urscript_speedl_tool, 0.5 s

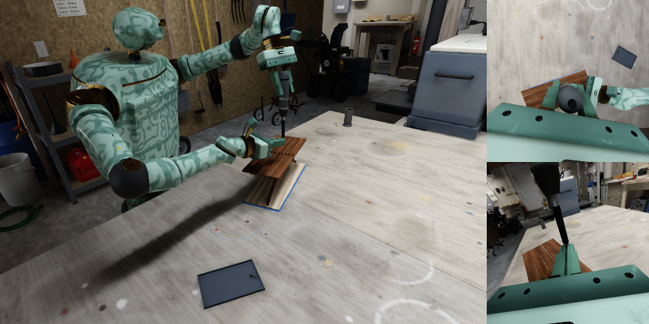R 99 408 866, 84 16 52, 53 -1 -85, 2. L 112 238 866, 21 91 -34, -85 0 -53, 31. Base. Camera 601, -3 48 87, 100 6 0

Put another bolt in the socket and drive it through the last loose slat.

speedl(in_tool([0.000, 0.000, 0.000, 0.00, 0.00, 0.00]), a=5) # right
rq_move(255) # right
speedl(in_tool([-0.003, 0.001, 0.007, 0.00, 0.00, 0.00]), a=5) # left
rq_move(255) # left
set_base([0.000, 0.000, 0.000])
